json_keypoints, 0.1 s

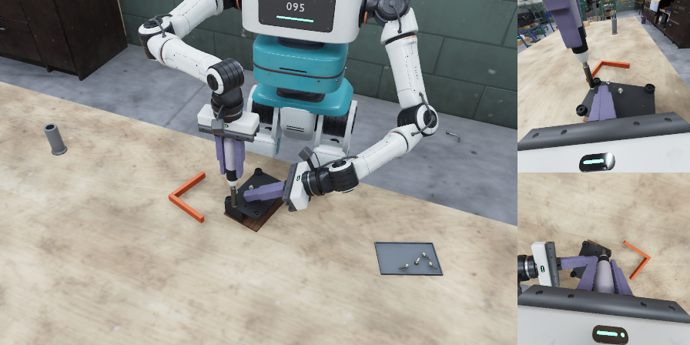R 530 -54 180, 0 0 -100, -3 -100 0, 29. L 497 -21 67, 6 -89 -45, -100 -7 0, 0. Base. Camera 1271 244 918, -70 -22 -68, -29 96 -1
{"right": {"points": [529.7, -54.2, 299.9, 530.3, -29.1, 179.9, 528.9, -78.5, 179.8]}, "left": {"points": [489.7, 85.9, 120.7, 487.5, -21.6, 66.5, 507.4, -20.1, 66.6]}, "base": [0.0, 0.0, 0.000]}

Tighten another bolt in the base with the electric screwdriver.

{"right": {"points": [520.6, -55.1, 314.3, 520.8, -44.8, 194.3, 520.2, -65.2, 194.3]}, "left": {"points": [488.9, 86.9, 115.0, 486.3, -19.5, 58.8, 506.3, -18.1, 58.7]}}
